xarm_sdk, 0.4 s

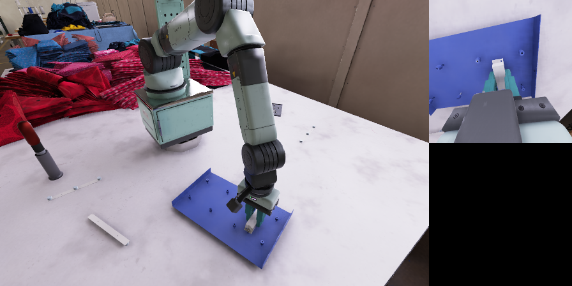R 527 -26 38, 0 1 -100, 95 32 0, 21. Camera 772 -308 553, -69 44 -58, 56 83 -3
arm.set_servo_cartesian([526.7, -26.1, 37.8, 179.9, -0.7, 108.7])
arm.set_gripper_position(191)

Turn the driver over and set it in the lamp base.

arm.set_servo_cartesian([526.4, -25.2, 35.8, 179.8, -0.7, 108.3])
arm.set_gripper_position(0)
